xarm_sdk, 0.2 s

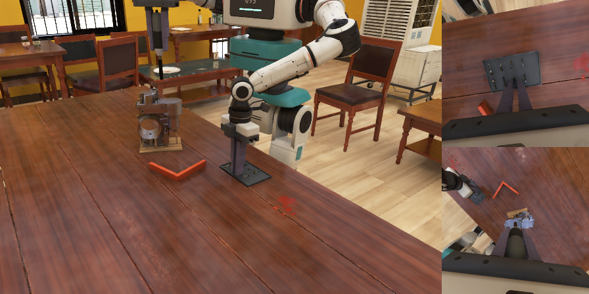R 526 -67 362, 1 0 -100, 50 -86 1, 30. L 497 241 21, 3 -1 -100, 23 97 0, 12. Base. Camera 1214 818 553, -67 -60 -44, -67 74 1
right.set_servo_cartesian([525.6, -66.6, 362.2, 179.7, -0.2, 30.2])
right.set_gripper_position(202)
left.set_servo_cartesian([497.1, 241.3, 21.2, 179.9, 1.8, 166.6])
left.set_gripper_position(81)
base.move(0.0, 0.0, 0.0)

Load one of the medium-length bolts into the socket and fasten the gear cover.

right.set_servo_cartesian([525.5, -66.6, 363.1, 179.7, -0.3, 30.2])
right.set_gripper_position(0)
left.set_servo_cartesian([497.1, 241.3, 18.2, 179.9, 1.9, 166.5])
base.move(0.0, -0.1, 0.0)
